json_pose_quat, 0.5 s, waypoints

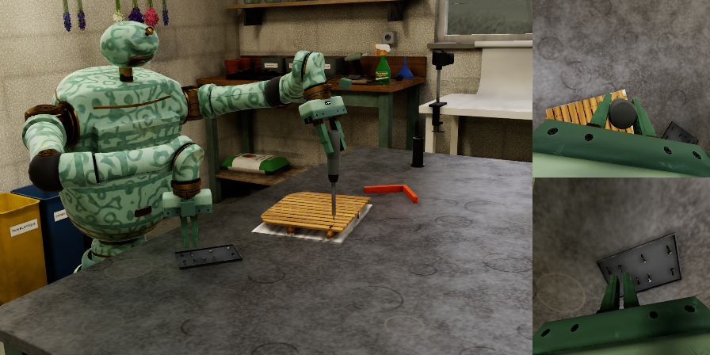R 559 -128 802, 0 0 -100, 60 80 0, 8. L 739 193 994, 42 -4 -91, -10 -100 0, 34. Base. Camera 1631 -921 1314, -69 68 -26, 71 71 -4
{"right": {"position": [0.559, -0.128, 0.802], "rotation": [0.002, -0.314, -0.949, 0.000], "gripper": 0.008}, "left": {"position": [0.739, 0.193, 0.994], "rotation": [0.009, 0.975, -0.049, 0.215], "gripper": 0.034}, "base": [0.000, 0.000, 0.000]}

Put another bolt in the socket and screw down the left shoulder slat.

{"right": {"position": [0.560, -0.128, 0.788], "rotation": [0.000, -0.303, -0.953, 0.000], "gripper": 0.009}, "left": {"position": [0.739, 0.193, 0.987], "gripper": 0.024}}
